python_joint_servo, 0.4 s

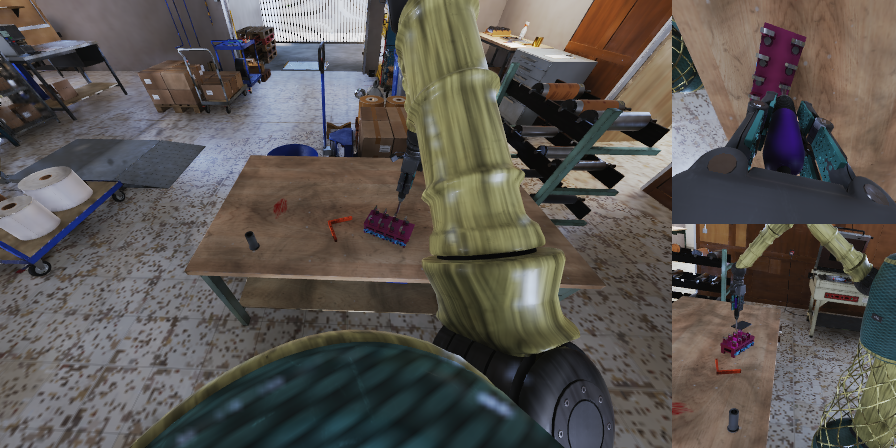R joints 129 14 -37 94 32 -42 86, 669 -641 1036, 0 1 -100, 57 -82 -1, 29. Torso joints 770. Base. Head -27 47. Camera 122 -37 1618, 61 -31 -73, -45 -89 0
arm.servo_j([2.252, 0.237, -0.638, 1.645, 0.561, -0.726, 1.498])
arm.gripper.move(0.029)
torso.move(0.770)
base.move(0.000, 0.000, 0.000)
head.move(-0.471, 0.819)

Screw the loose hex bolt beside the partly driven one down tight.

arm.servo_j([2.258, 0.234, -0.636, 1.655, 0.564, -0.717, 1.497])
arm.gripper.move(0.015)
